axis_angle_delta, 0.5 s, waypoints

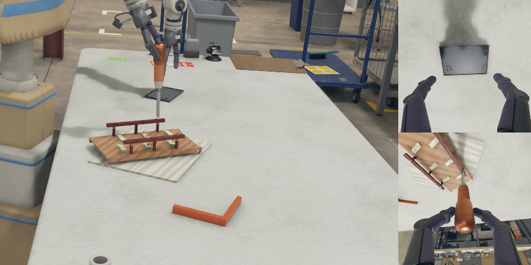R 481 -48 265, 46 10 -88, -14 99 4, 29, tips 0 -24 145, 0 22 146. L 389 384 100, 0 0 -100, 6 100 0, 114, tips 0 65 146, 0 -65 147. Base. Camera 1027 -1787 739, -21 91 -36, 96 26 9

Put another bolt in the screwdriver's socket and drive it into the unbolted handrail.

right position: 0.0 0.0 -0.3; gripper: 1.4; thumb: 0.0 2.4 -1.0; index: 0.0 -3.4 -1.6
left position: 0.0 0.0 0.0; gripper: 11.3; thumb: 0.0 0.0 0.0; index: 0.0 0.0 0.0
base: 0.0 0.0 0.0
